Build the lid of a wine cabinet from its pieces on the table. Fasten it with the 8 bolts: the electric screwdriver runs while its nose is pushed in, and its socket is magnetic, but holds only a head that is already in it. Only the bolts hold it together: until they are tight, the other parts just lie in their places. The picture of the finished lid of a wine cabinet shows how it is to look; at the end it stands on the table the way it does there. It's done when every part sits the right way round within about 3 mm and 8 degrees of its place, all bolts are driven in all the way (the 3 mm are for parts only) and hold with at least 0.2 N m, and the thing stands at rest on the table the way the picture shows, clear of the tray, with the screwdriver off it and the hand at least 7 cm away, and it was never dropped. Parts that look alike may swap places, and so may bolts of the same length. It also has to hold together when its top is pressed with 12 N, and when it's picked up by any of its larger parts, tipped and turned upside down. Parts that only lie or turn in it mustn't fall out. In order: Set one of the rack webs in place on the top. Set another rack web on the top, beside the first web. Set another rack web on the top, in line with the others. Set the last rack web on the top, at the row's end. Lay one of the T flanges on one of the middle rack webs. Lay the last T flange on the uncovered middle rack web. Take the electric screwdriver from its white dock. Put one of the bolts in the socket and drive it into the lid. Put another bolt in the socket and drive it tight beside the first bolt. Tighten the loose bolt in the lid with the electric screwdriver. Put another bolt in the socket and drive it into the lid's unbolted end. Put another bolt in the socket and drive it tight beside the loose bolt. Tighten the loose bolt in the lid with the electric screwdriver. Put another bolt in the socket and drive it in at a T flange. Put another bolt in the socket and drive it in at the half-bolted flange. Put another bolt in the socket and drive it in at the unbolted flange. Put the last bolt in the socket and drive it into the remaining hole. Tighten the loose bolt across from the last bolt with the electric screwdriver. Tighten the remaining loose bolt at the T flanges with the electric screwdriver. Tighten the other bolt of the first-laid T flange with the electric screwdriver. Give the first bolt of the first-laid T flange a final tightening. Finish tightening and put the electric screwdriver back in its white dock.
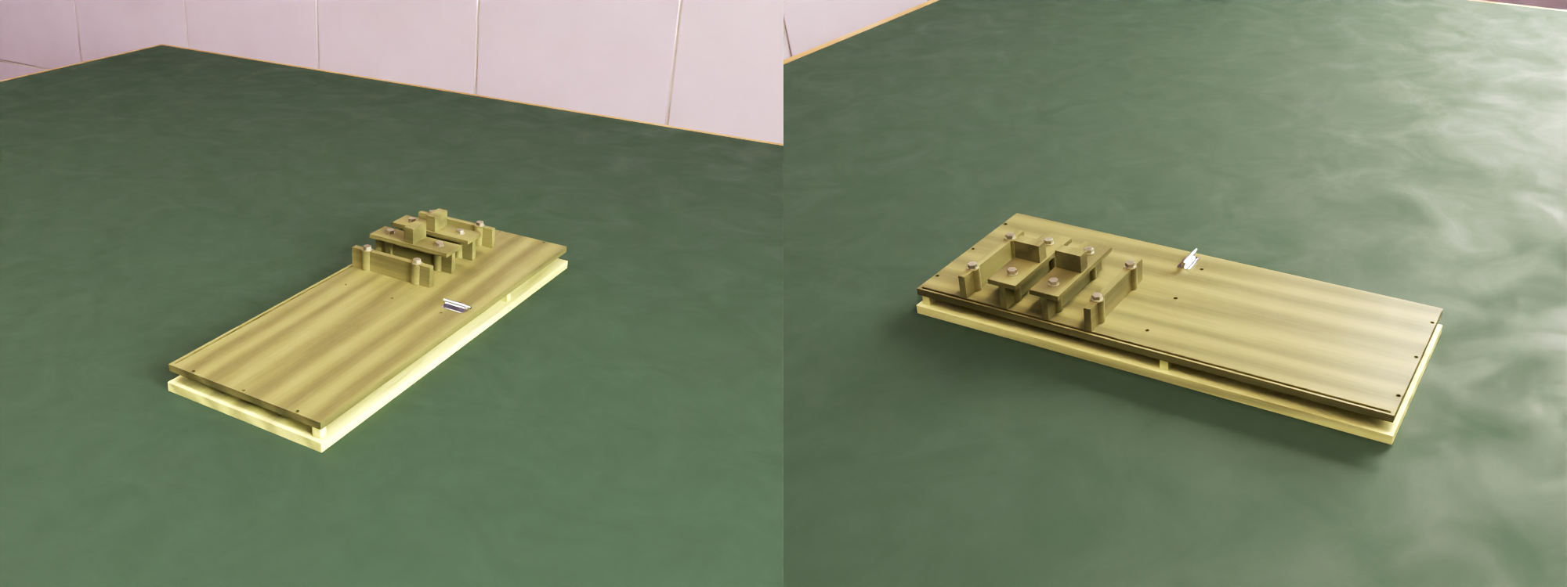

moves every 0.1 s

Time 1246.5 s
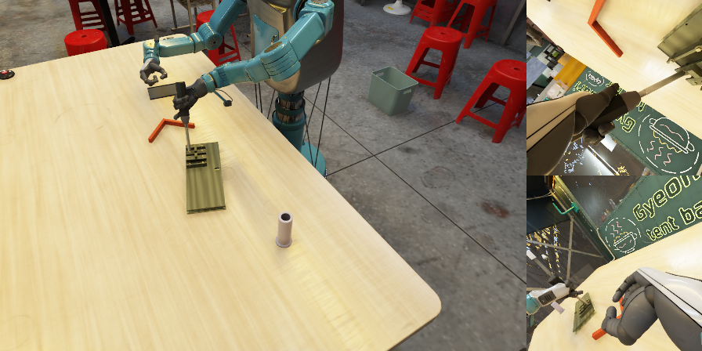C545 R401677559575520437436504424004t518533606i518560608m506544574e440670648 L431661488468496405591470470000t567404578i521469571m505471559e514617484

L499496507
L499493505
L498490504
L498490504
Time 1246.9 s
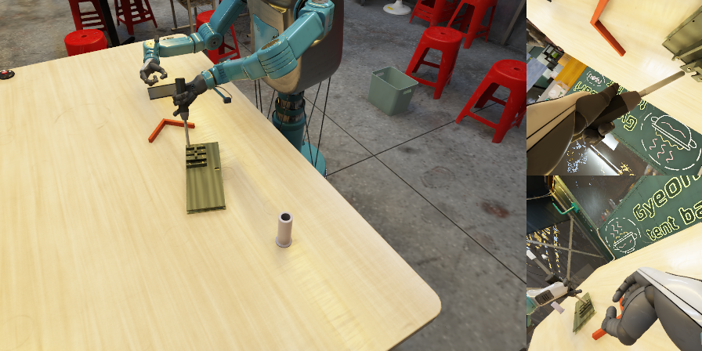C545 R401677559575520437436504424004t518533606i518560608m506544574e440670648 L430658490467495406591470470000t567404578i521469571m505471559e512616485

L499494503
hold
R500500500
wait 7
L500499500
L501495498503499500500
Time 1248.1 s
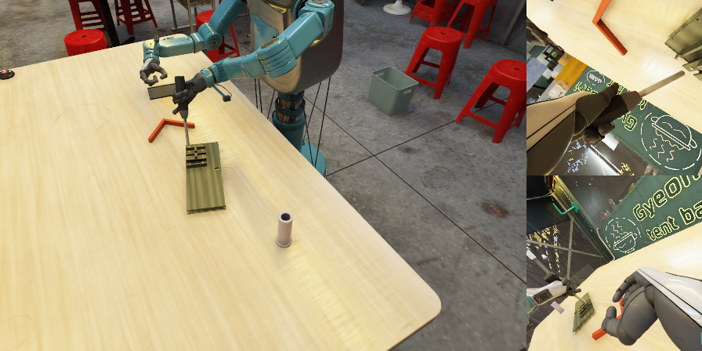C545 R401677559575520437436504424004t518533606i518560608m506544574e440670648 L430657491468495406591470470000t567404578i521469571m505471559e512615486

L503489495506498501500
L508487488511497502500
L514489481515496503500
L519494475517496504500e535493486
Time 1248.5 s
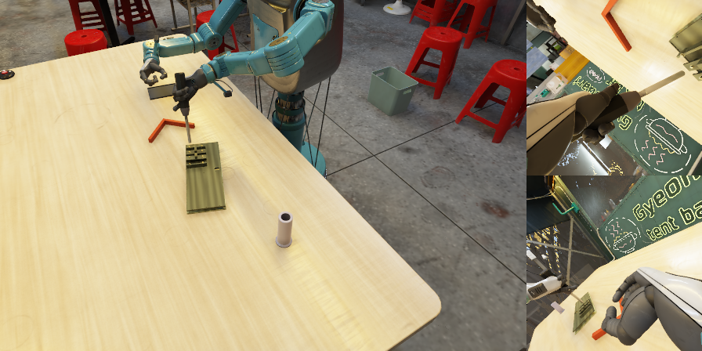C545 R401677559575519437436504424004t518533606i518560608m506544574e440670648 L433653486471507404593477471000t567404578i521469571m505471559e518612482

L521499473518496504500
L521503473518496504500
L521505473517496504500
L518507476516496504500
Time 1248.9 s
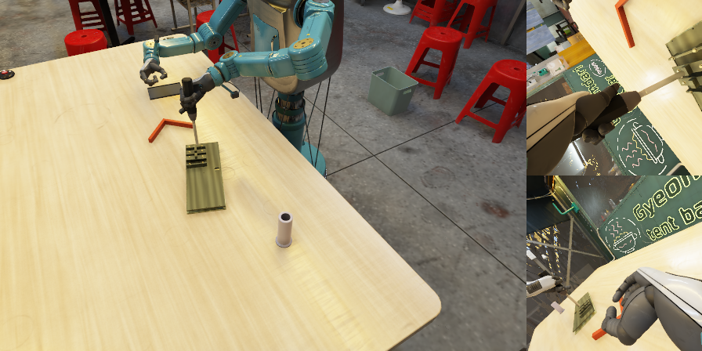C545 R401677559575519437436504424004t518533606i518560608m506544574e440670648 L442655475476529407595490472000t567404578i521469571m505471559e535612477

L514509480514496504500e525500497
L508510487509498502500
L504511495504499500500
L501508500502500500500
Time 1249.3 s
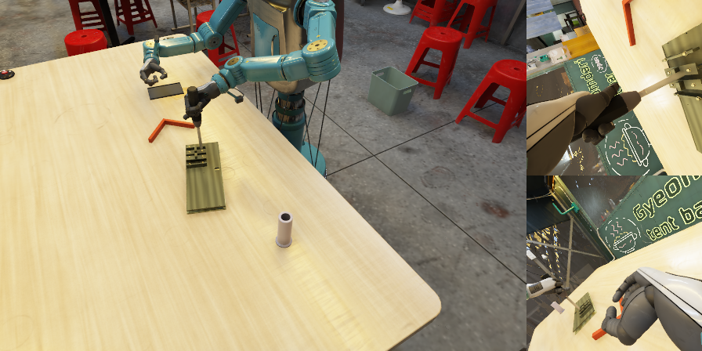C545 R401677559575519437436504424004t518533606i518560608m506544574e440669648 L446660469478540411597496474000t567404578i521469571m505471559e542612477

L500503501
hold
hold
hold
L500500500
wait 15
L500501500
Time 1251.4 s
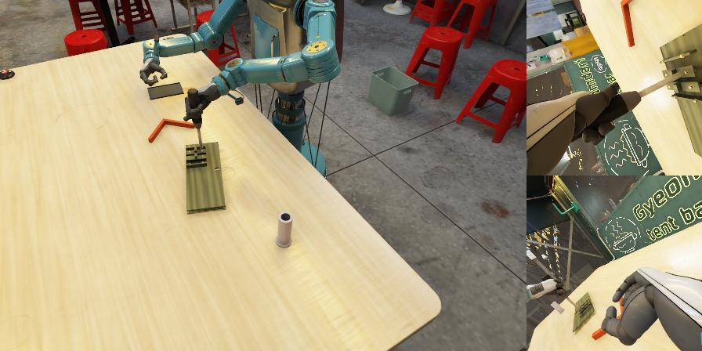C545 R401677559575520437436504424004t518533606i518560608m506544574e440669648 L446661470477541411597497474000t567404578i521469571m505471559e542613477

L500502500
L500503500
L500502500
L500502500
